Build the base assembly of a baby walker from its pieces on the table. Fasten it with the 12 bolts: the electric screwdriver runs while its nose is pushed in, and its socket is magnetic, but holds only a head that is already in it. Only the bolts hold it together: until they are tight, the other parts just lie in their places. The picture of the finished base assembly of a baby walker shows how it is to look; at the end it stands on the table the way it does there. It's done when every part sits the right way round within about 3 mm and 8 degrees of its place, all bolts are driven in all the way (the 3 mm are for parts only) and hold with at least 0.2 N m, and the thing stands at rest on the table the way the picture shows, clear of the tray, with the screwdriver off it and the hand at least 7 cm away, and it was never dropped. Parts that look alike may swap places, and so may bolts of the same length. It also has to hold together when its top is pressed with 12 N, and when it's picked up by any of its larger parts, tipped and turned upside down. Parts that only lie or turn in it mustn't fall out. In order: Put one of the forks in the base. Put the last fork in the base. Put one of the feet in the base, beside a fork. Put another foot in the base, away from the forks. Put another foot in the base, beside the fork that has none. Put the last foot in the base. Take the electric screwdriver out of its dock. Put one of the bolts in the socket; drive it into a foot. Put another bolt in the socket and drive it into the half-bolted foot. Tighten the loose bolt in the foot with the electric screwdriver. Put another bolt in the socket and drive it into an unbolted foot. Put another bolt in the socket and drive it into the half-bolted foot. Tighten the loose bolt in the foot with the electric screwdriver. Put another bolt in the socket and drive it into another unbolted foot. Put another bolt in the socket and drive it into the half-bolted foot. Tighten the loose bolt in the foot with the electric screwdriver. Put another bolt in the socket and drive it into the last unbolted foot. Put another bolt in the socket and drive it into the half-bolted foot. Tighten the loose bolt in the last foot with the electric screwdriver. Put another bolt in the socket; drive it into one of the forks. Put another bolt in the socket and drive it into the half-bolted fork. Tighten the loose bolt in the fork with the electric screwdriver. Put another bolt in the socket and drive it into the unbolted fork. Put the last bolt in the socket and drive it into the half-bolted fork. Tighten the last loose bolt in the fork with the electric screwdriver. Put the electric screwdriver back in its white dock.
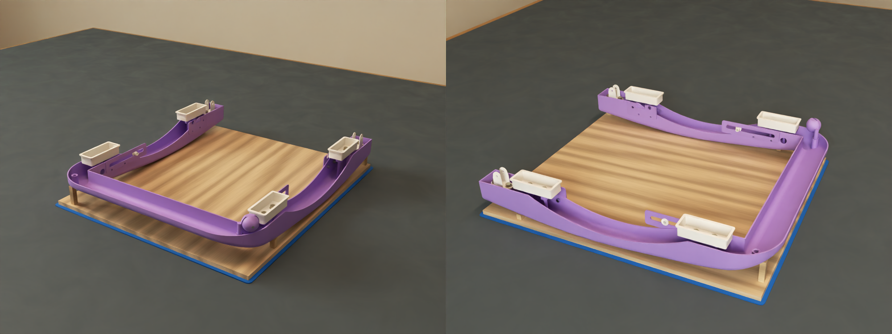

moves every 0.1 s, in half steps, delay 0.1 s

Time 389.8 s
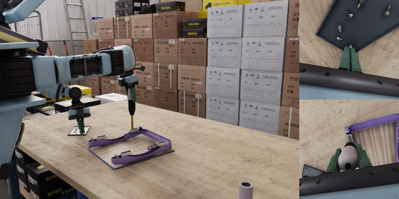C513 R477579597517598512556501417036e463524513 L406628618517593468588500547001e324554622

R499500503
R494500502
R498500501
hold
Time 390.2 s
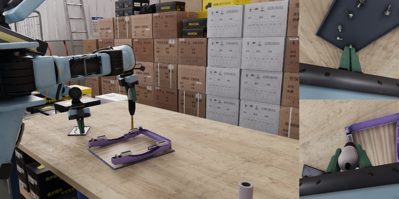C513 R477579597517598512556501417036e462524514 L406628618517593468588500547001e324554622

R502500499
hold
hold
hold
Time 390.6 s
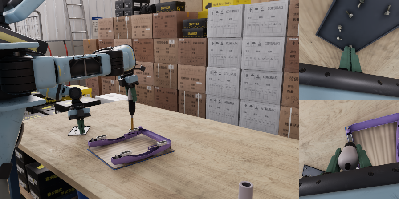C513 R477579597517598512556501417036e462524513 L406628618517593468588500547001e324554622

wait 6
R500502500
R500506500
R500508500
R501510502
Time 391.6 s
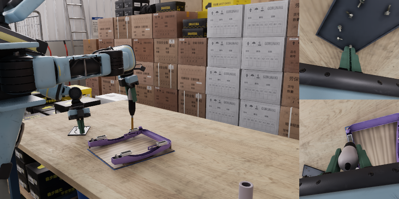C513 R477579597517598512556501417036e462525513 L406628618517593468588500547001e324554622

hold
hold
hold
hold
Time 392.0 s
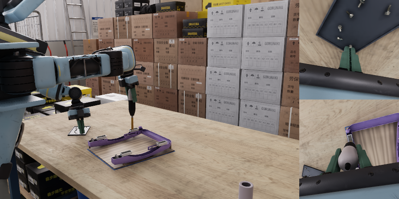C513 R477579597517598512556501417036e462525514 L406628618517593468588500547001e324554622

R500508500
hold
R500506500
R500500500
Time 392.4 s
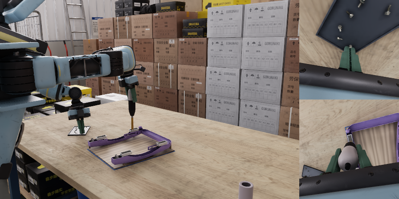C513 R477580597517598512556501417036e462525514 L406628618517593468588500547001e324554622

R500496500
R501498502
hold
hold
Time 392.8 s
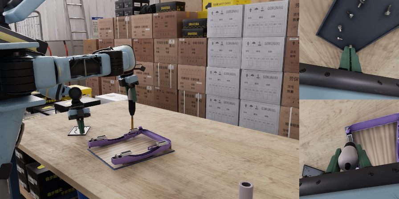C513 R477579597517598512556501417036e462525514 L406628618517593468588500547001e324554622

hold
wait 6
R500502500 L502486499501502497500
R500504500 L505464496504506494500
R500508500 L510458494511512489500e490476508
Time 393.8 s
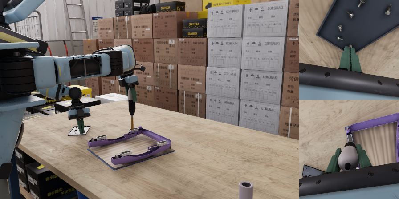C513 R477579597517598512556501417036e462525514 L406626617518593468589499546001e323552623

R500510500 L515472490515518484500
R500510500 L519484488516522481500
R500510500 L517490489518524480500
L519490488520524479500
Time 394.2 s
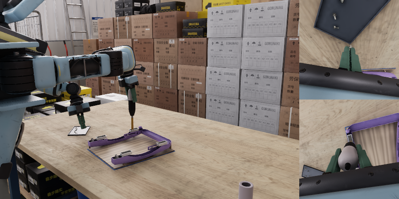C513 R477580597517598512556501417036e462525514 L410620615525594476593483532001e321550624

L518490487520522479500
L518490487518522480500
R502508499 L519490488517524478500
L519488488517524478500
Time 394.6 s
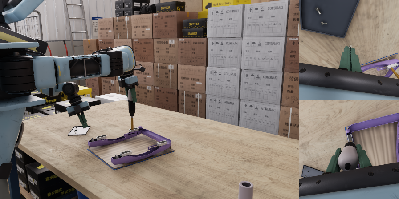C513 R477580597517598512556501417036e462525514 L414618612536592484593465512001e318550624

R500508500 L519488488520524479500
L518488487521522481500
L518490487521522481500
R500508500 L518488487521522481500e497496503
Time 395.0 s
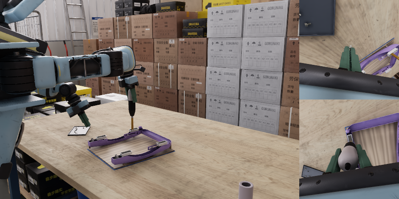C513 R477580597517598512556501417036e462525514 L418615610547588491587452490001e317551623

L518488487523522483500
L518488487523522483500
R500506500500500500500 L520486486523520483500
L518488487526520484500
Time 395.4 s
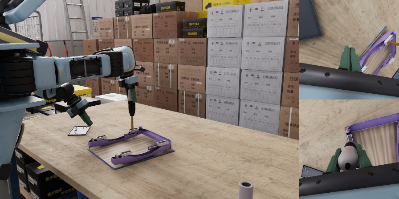C513 R477580597517598512556500417036e462525514 L422613607557582497576445466001e317551624

L518488487527520486500
L518488487527518486500
R500508500 L519488488527518486500
L517488489529518487500
